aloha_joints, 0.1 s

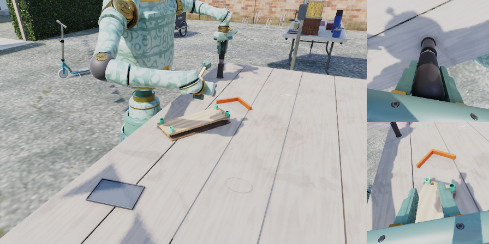R joints 45 59 -50 93 148 -73 118, 467 -214 170, 3 88 -47, 100 -4 1, 34. L joints 119 101 -123 128 111 -101 24, 306 442 168, 0 0 -100, -58 -82 0, 36. Torso joints 324. Base. Camera 808 -1164 577, -38 79 -48, 90 43 0
[2.080, 1.760, -2.143, 2.228, 1.931, -1.757, 0.425, 0.33, 0.790, 1.030, -0.877, 1.616, 2.575, -1.282, 2.059, 0.31, 0.324, 0.000, 0.000, 0.000]

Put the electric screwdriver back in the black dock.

[2.078, 1.761, -2.144, 2.230, 1.927, -1.754, 0.425, 0.23, 0.789, 1.030, -0.877, 1.615, 2.576, -1.283, 2.058, 0.31, 0.324, 0.000, 0.000, 0.000]
